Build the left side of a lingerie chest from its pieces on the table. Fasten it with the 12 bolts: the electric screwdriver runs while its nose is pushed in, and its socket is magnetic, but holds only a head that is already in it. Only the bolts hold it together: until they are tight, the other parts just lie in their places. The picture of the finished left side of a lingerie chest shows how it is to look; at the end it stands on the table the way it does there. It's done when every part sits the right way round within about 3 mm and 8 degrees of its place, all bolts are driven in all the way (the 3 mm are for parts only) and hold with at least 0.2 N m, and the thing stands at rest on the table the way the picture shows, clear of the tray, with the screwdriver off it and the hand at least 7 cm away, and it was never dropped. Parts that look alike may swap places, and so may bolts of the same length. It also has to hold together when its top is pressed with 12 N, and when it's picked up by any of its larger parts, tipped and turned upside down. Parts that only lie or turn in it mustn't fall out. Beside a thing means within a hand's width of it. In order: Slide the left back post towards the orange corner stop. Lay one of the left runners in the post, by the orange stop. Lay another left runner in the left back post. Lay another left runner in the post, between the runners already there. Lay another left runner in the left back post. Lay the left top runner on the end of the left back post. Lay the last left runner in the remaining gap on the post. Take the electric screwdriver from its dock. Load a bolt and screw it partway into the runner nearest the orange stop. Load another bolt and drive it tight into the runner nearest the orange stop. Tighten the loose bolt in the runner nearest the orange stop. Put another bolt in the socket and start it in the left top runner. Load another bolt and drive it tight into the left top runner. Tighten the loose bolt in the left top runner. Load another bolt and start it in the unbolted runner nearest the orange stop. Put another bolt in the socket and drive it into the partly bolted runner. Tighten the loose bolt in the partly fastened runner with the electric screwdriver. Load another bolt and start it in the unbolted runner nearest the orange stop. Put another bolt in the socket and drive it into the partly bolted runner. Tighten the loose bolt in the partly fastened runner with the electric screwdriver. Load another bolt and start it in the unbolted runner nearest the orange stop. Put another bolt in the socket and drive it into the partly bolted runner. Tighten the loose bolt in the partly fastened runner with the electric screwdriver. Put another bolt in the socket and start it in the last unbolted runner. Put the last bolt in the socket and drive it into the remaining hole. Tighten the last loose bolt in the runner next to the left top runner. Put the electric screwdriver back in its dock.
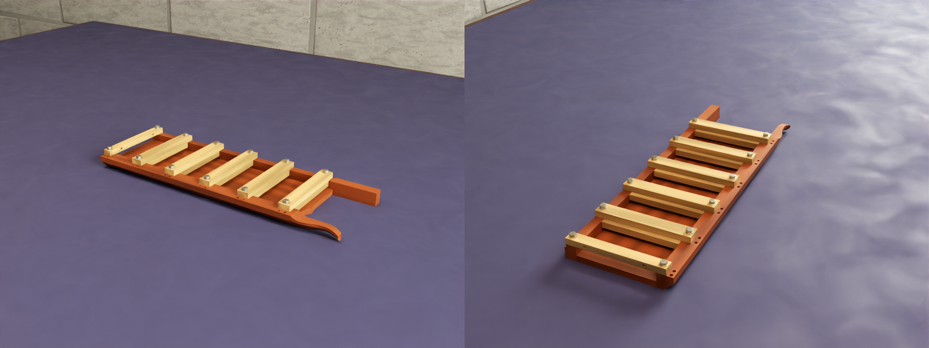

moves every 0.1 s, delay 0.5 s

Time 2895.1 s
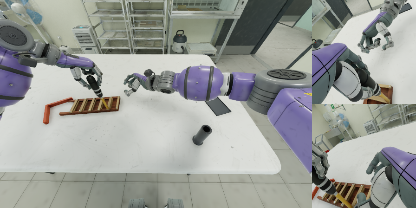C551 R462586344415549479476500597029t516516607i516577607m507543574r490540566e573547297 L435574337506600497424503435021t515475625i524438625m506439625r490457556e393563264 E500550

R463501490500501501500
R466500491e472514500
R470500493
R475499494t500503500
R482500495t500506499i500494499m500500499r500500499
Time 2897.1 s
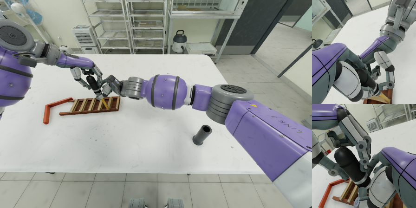C551 R433586337415548480477501597014t517526606i518567607m507544569r490541561e550559297 L435574337506600497424503435022t515475625i523438625m506439625r490457556e393563264 E500550

Lm500511495
Rm500501499r500501499
hold
hold
hold
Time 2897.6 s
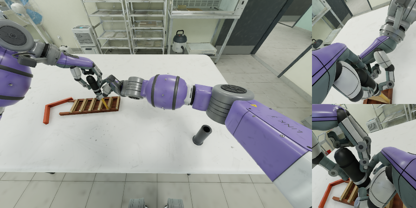C551 R433586337415548480477501597014t518526607i520566608m507544564r490542557e550559297 L435574337506600497424503435022t516476625i523438625m506439625r490457556e393563264 E500550

Lt500477493
hold
hold
hold
hold
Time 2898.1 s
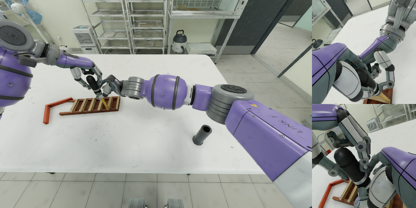C551 R433586337415548480477501597014t518526607i520566608m507545563r490543556e550559297 L435574337506600497424503435022t516476625i523438625m506439625r490457556e393563264 E500550

hold
hold
hold
Rt502519491i502479488
Li499508497
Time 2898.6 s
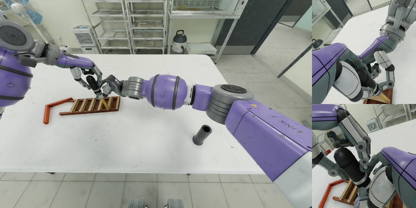C551 R433586337415548480477501597014t518526607i520566608m507545563r490543556e550559297 L435574337506600497424503435022t516476625i523438625m506439625r490457556e393563264 E500550

Lt500477493
hold
hold
hold
hold
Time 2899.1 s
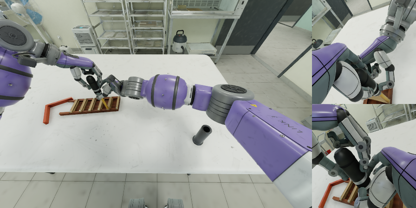C551 R433586337415548480477501597014t517526607i518566608m507545563r490543556e550559297 L435574337506600497424503435022t515476625i523438625m506439625r490457556e393563264 E500550

hold
hold
hold
hold
Li499507498
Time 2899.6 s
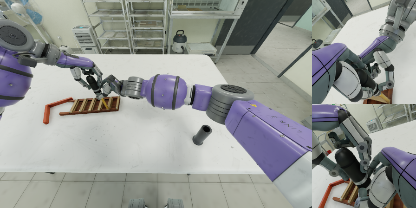C551 R433586337415548480477500597014t517526607i517566608m507545563r490543556e550559297 L435574337506600497424503435022t515476625i523438625m506439625r490457556e393563264 E500550

hold
R499503498 L500502500
R499506498 L500503501
R499508498t502520490 L500504501
R499509498 L500504500t502477493
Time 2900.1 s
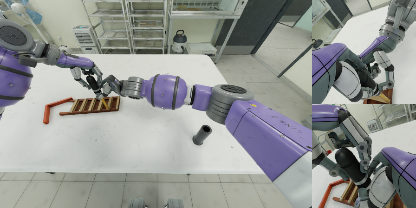C551 R433586337415548480477500597014t517526607i517566608m507545563r490543556e550559297 L435574337506600497424503435022t515476625i523438625m506439625r490457556e393563264 E500550

R499509498 L500504500
hold
Ri504480489 L500503501
hold
hold
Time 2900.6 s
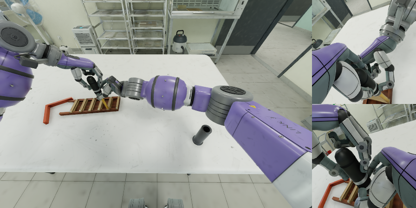C551 R433587337414548480477500597014t517526607i517566608m507545563r490543556e550560297 L435575337506600497424503435022t515476625i524438625m506439625r490457556e393564264 E500550

L500503502
R499507499
hold
hold
hold
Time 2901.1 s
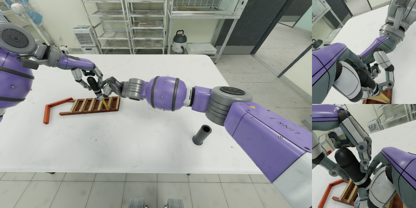C551 R433587337414548480477499597015t518526607i517566607m507545563r490543556e550560297 L435575337506600498424503435022t515476624i524438625m507439625r490457556e393564264 E500550

Lt503476493
hold
hold
hold
R499505498 L500500501
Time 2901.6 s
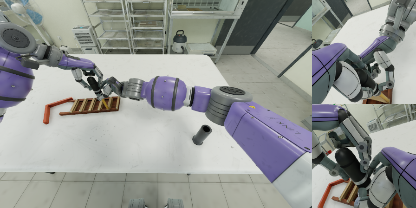C551 R433588337414548480477499597015t518526607i517566607m507545563r490543556e550560297 L435575338506600498424503435022t515476624i524438625m507439625r490457556e393564264 E500550

R499503498 L500498501
R500502500t503518492i504479487 L500496500t498477493i498509497
R500502501t503518494 L501496499t495477493m500509496
Rt502519492i504479488 L500496500m499511495
Li499509497
